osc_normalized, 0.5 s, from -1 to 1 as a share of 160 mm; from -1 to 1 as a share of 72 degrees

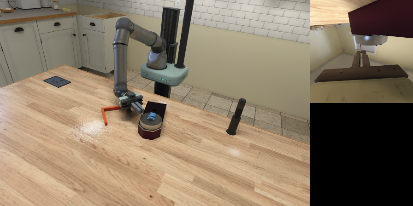R 689 248 108, 50 86 5, -87 50 1, 6. Base. Camera 1331 615 617, -77 -36 -53, -47 88 8

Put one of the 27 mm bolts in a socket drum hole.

[0.007, 0.008, -0.004, 0.000, 0.000, 0.000, 1.00, 0.000, 0.000, 0.000]
